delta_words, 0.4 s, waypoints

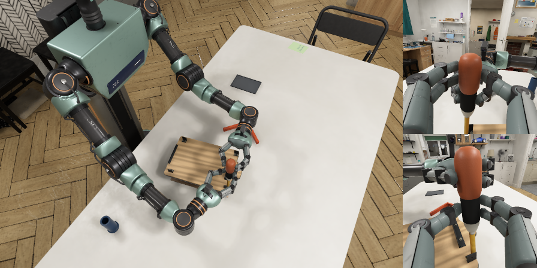R 52 886 416, 66 6 75, 75 -2 -66, 22, tips 0 -19 144, 12 21 147, -12 21 147. L 61 839 428, -36 -7 -93, -93 0 37, 28, tips 0 23 145, 12 -22 146, -12 -22 146. Base. Camera 1088, -4 83 56, 100 5 0

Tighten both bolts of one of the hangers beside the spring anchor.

R right 1 up 2 near 1 tipaway 0 close 15t500530484i500471487m500472487 L up 3 away 1 tipaway 0 close 15t500468483i500527489m500526490 B500500500
